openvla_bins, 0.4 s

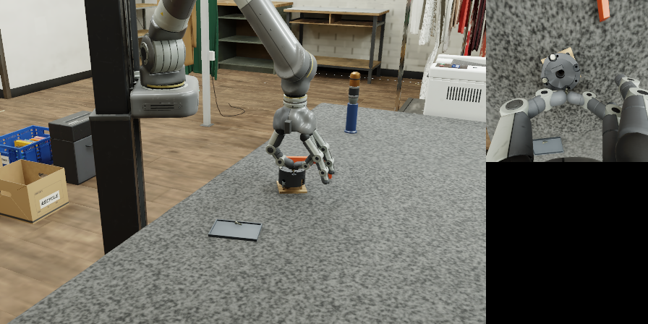R 137 14 1362, 3 91 42, 92 14 -36, 0, tips 0 -13 158, 30 95 176, 0 10 160, -30 95 176. Base. Camera 1339, 0 -93 -36

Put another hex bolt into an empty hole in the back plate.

128 132 131 124 127 131 0 128 128 128 128 128 128 128 128 128 128 128 128 128 128 128
